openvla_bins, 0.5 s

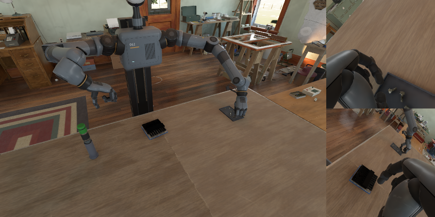R -268 -25 759, 2 80 60, 88 -30 37, 46, tips 17 4 123, 27 89 124, 6 44 75, -13 40 67. L 495 47 1084, 1 80 60, 12 -60 79, 5, tips 17 -31 108, 25 -61 109, 6 -44 75, -13 -40 67. Base. Camera 722, -2 -80 -60

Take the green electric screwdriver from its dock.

81 158 106 130 183 170 120 128 128 128 128 128 128 128 128 128 128 128 128 128 128 128 128 128 128 12 128 128 128 128 128 128 128 128 128 128 128 128 128 128 128
